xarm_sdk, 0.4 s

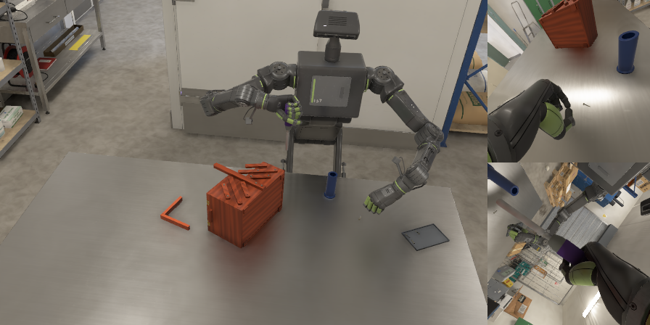R 470 -140 1170, 74 66 -13, -67 74 -9, 0, tips 35 63 103, 20 37 69, 6 36 68, -9 33 63, -22 37 55. L 541 162 832, -16 -11 -98, -36 93 -5, 0, tips 17 -39 106, 19 -55 108, 7 -43 72, -10 -40 64, -21 -40 56. Base. Camera 1960 -254 2090, -80 -5 -60, -7 100 1
right.set_servo_cartesian([470.5, -139.9, 1170.4, -146.4, 81.1, -104.4])
right.set_gripper_position(0)
right.move_thumb(35.1, 63.4, 102.9)
right.move_index(19.8, 36.8, 68.9)
right.move_middle(5.8, 35.9, 68.2)
right.move_ring(-9.3, 32.6, 63.5)
right.move_little(-21.9, 37.3, 54.7)
left.set_servo_cartesian([540.8, 161.8, 832.3, -177.2, -10.6, -159.3])
left.set_gripper_position(0)
left.move_thumb(17.4, -39.4, 106.1)
left.move_index(18.7, -55.0, 108.0)
left.move_middle(6.5, -43.2, 72.4)
left.move_ring(-9.8, -40.4, 64.1)
left.move_little(-21.4, -39.8, 56.2)
base.move(0.0, 0.0, 0.0)

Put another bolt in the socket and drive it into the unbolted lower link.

right.set_servo_cartesian([470.3, -140.3, 1170.6, -147.3, 80.9, -105.3])
right.move_thumb(34.0, 65.8, 101.4)
right.move_index(20.9, 43.9, 57.0)
right.move_middle(6.1, 43.9, 59.2)
right.move_ring(-10.2, 42.8, 51.8)
right.move_little(-21.8, 37.3, 54.8)
left.set_servo_cartesian([541.1, 129.9, 816.4, -178.7, -7.1, -191.2])
left.set_gripper_position(4)
left.move_thumb(18.0, -36.4, 106.2)
left.move_index(18.7, -58.0, 108.0)
left.move_middle(6.5, -43.2, 74.4)
left.move_ring(-9.9, -40.5, 65.5)
left.move_little(-21.4, -39.8, 58.2)
